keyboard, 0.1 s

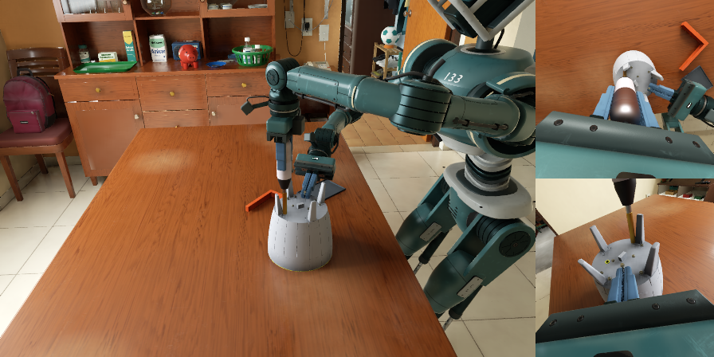R 90 561 936, -33 41 -85, -93 -1 36, 2. L 29 422 854, 1 100 0, 35 0 94, 36. Base. Camera 716, -1 48 88, 100 3 0

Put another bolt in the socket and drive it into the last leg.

R> x2 L> f1 s1 x35
